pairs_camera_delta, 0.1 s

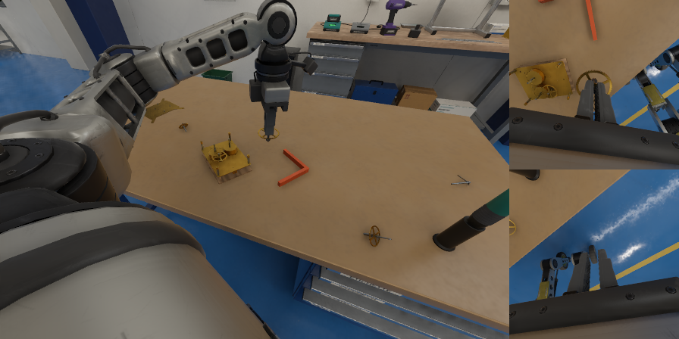R 477 186 180, 0 71 71, 73 48 -48, 14. L 35 -100 467, 0 70 71, 14 70 -70, 4. Base. Head 42 45. Camera 496, 0 -71 -71

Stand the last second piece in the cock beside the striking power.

R: position x=+0 y=+0 z=+0 | L: position x=-1 y=-1 z=+3 rotation rx=+0.0 ry=+0.7 rz=+0.7 grip=-4 | base forward=+0 left=+0 turn_left=+0.0 | head pan=-0.1 tilt=+0.0
